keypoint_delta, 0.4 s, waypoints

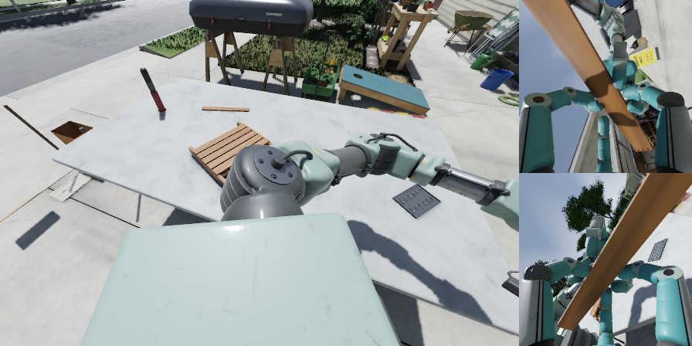R 461 299 -87, 16 -13 98, 3 99 12, 38, tips 0 -30 133, 21 14 132, -21 14 132. L 460 282 -93, -17 0 -98, 0 100 0, 48, tips 0 36 140, 24 -17 134, -24 -17 134. Base. Head 85 50. Camera 1343, 0 77 64, 100 0 0

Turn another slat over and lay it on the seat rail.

R500500500500514502499485498t500509496i500494499m501493498 L504501517501512501501486501t500503500i509498506m492498506 B500500500
